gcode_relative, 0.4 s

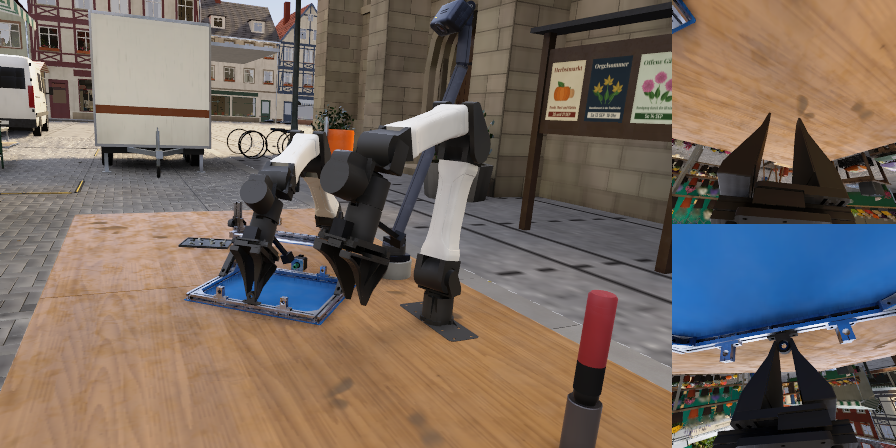R 414 142 38, 38 44 -82, -76 66 0, 17. L 301 403 116, 32 13 -94, -35 94 1, 34. Camera 655 1112 408, -39 -90 -21, -92 39 5

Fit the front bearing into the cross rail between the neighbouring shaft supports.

T1 G91 G1 X0.4 Y0.4 Z-0.1 A0.0 B0.0 C0.0 S34.5
T2 G91 G1 X0.0 Y0.0 Z0.0 A0.0 B0.0 C0.0 S33.8
